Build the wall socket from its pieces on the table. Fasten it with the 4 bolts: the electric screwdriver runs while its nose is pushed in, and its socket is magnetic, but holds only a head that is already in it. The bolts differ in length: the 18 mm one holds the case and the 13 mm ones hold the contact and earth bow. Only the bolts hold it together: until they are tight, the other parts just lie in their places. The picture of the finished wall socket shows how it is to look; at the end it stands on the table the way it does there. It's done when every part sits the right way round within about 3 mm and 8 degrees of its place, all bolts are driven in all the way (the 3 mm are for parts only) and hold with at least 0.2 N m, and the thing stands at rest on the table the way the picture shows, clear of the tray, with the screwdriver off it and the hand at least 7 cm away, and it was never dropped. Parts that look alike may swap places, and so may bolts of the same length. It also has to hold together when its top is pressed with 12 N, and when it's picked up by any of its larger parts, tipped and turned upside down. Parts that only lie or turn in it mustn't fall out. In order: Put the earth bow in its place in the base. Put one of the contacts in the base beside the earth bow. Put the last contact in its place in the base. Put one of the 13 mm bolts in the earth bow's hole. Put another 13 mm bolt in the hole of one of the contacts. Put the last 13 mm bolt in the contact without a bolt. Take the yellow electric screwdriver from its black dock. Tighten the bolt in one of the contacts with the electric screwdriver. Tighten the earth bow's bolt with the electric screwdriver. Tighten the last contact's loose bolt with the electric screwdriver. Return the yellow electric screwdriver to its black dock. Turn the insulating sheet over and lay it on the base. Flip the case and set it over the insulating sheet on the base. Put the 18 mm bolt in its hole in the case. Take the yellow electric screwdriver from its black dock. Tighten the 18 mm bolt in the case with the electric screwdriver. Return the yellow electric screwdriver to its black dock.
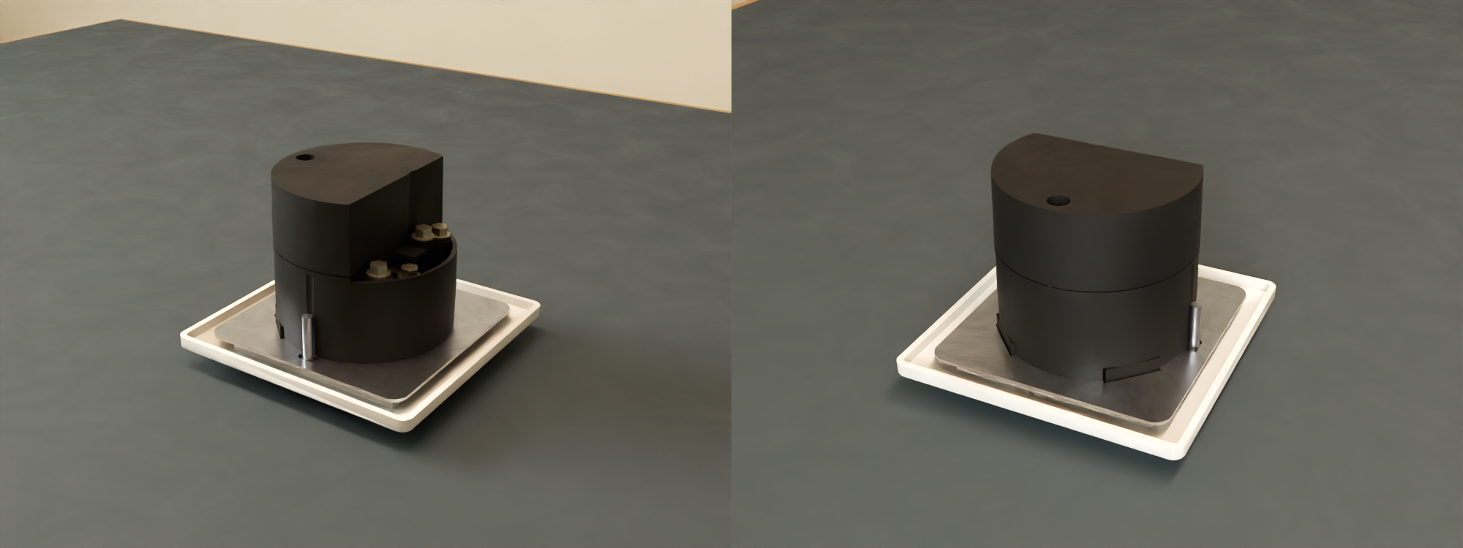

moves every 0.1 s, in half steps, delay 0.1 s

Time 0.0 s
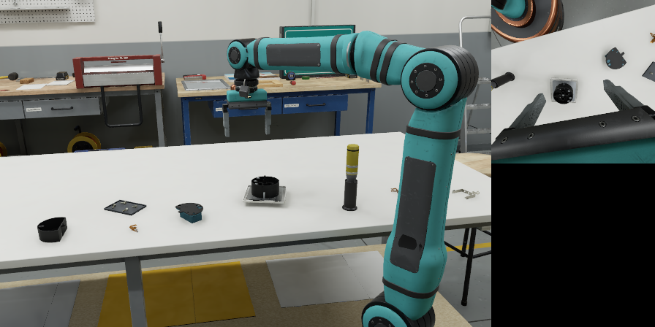C518 R495586579500600500401500483110

R502498498
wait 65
E496499
E476497
E447493
E419489
E410488
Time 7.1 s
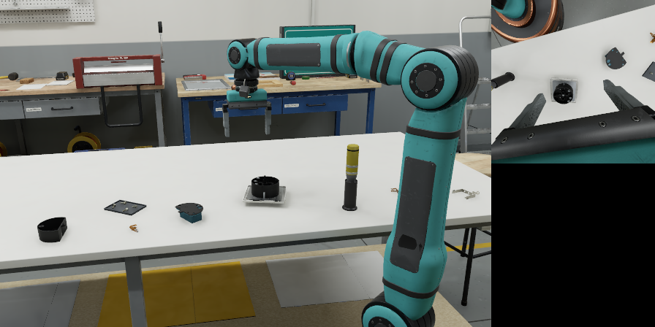C518 R495586579500600500401500483110

E423490
hold
hold
hold
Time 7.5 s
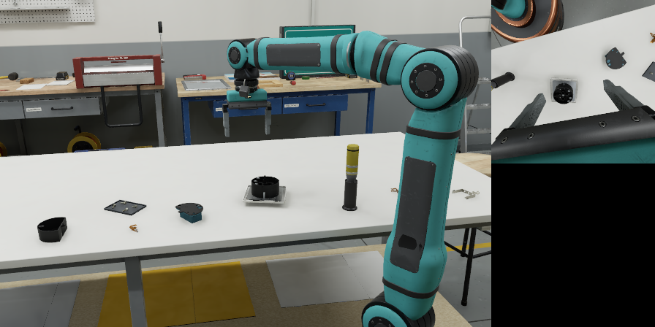C518 R495586579500600500401500483110

hold
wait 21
E505500
E525500
E558500
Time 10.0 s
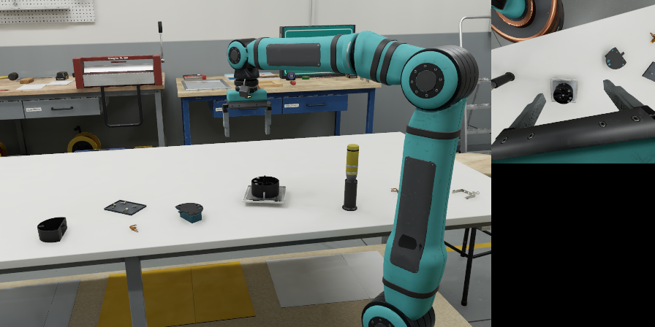C518 R495586579500600500401500483110

E592500
E618500
E627500
E619500
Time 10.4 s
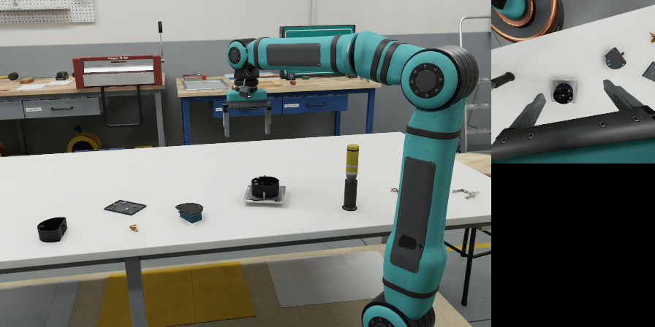C518 R495586579500600500401500483110

E594500
E558500
hold
hold
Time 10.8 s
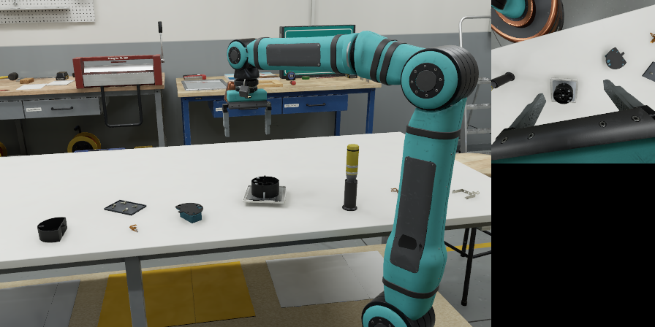C518 R495586579500600500401500483110

hold
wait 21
E498503
E490521
E476551
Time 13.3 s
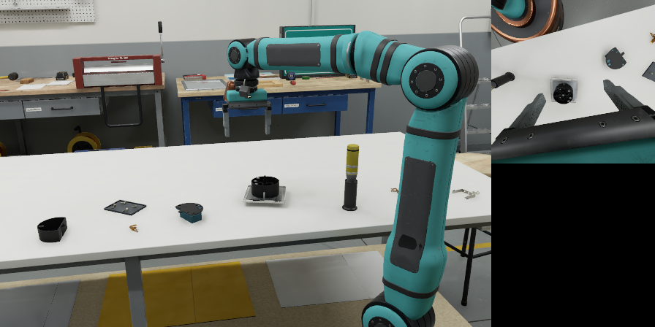C518 R495586579500600500401500483110

E460584
E449607
E446612
E454597
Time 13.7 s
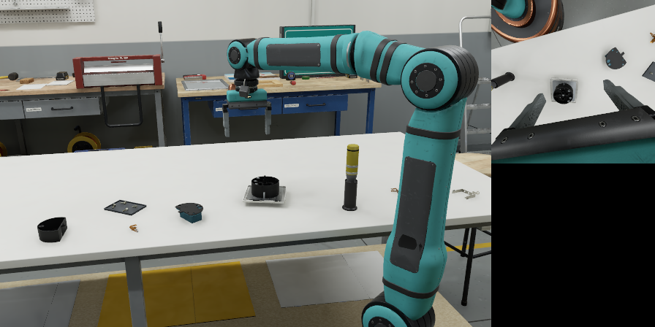C518 R495586579500600500401500483110

E470564
hold
hold
hold
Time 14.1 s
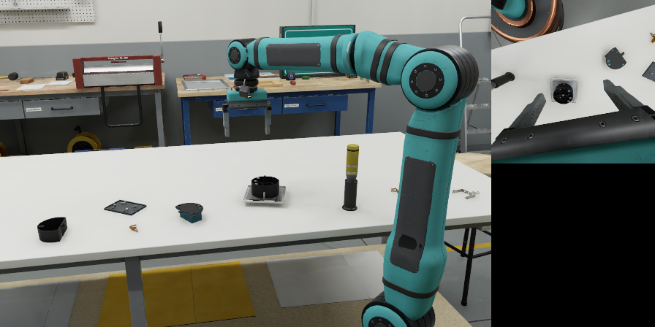C518 R495586579500600500401500483110

hold
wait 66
R502496498500500500476
R509494508500502500500
R519490519498504500500
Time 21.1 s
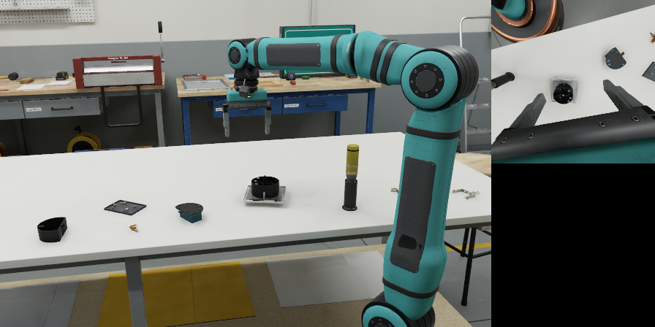C518 R495586579500600500401500483100

R540488541496508499500
R564488559494514499500
R587492567490518499500
R607496566488522499500
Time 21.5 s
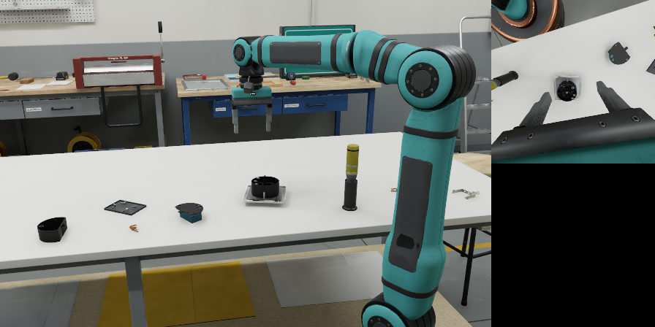C518 R501584584500600498401500487086

R619502558488524499500
R625508548488524499500
R627518539488526500500
R626528535488526500500
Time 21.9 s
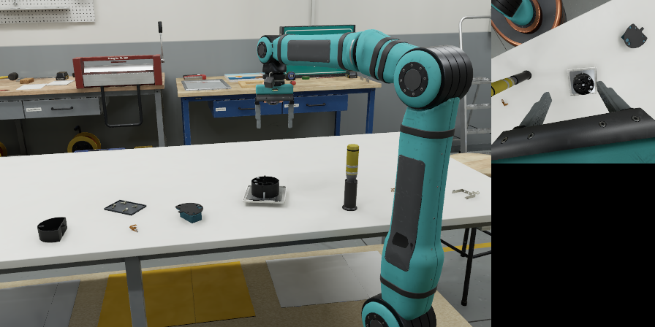C518 R519585595499600491400499501086

R623536528488526501500
R622540521488526501500
R623540517486526500500
R625538518486524500500
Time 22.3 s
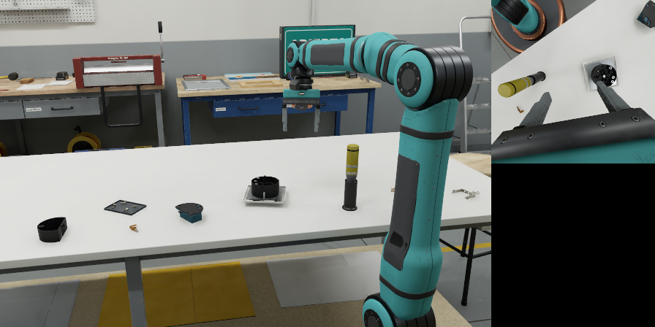C518 R542591601496598483402499518086

R628536518486524501500
R632536517488524503500
R632536519488526503500
R629538522489526504500
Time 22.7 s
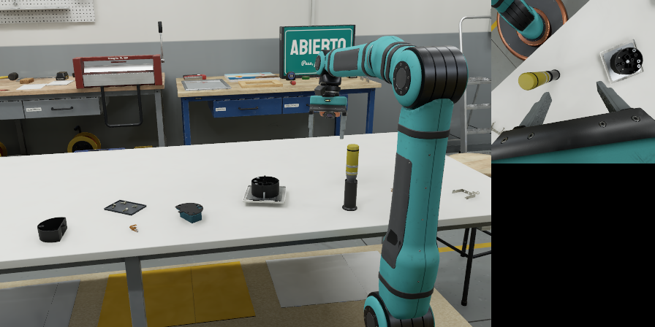C518 R561597604492597476405499530086

R625538522488526502500
R623536521488524503500
R626534515488524503500
R629536516489524505500
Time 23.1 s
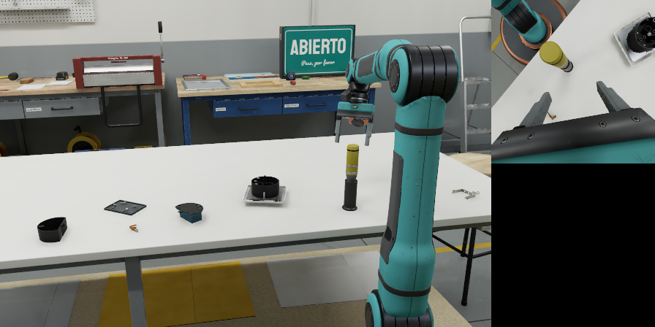C518 R582603608485595471411499545086

R629538516489526506500
R628538519490526506500
R627538520487526506500
R629538519487524506500
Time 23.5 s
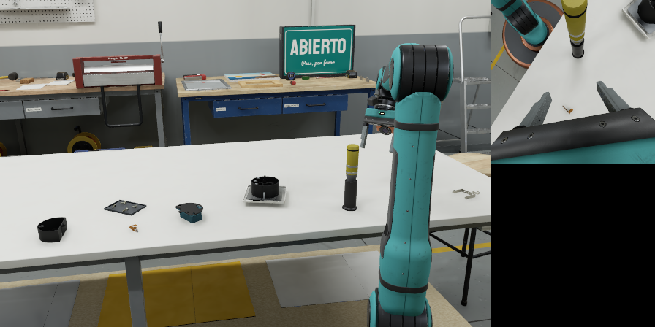C518 R604610611476592468418499558086

R626536519489524506500
R622532519491524508500
R621532518491524508500
R621536517491524508500
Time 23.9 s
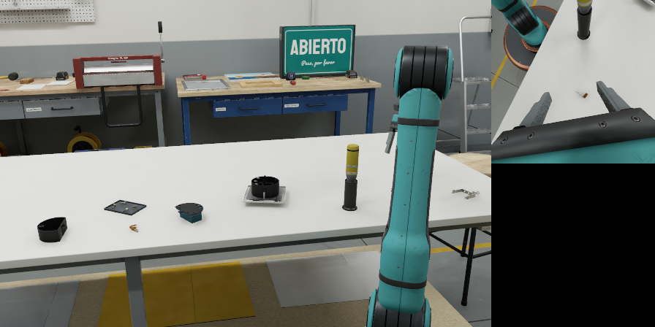C518 R628617615466588466429499570086

R623540517492524509500
R621542515492526509500
R622544511492524509500
R620546505493524509500
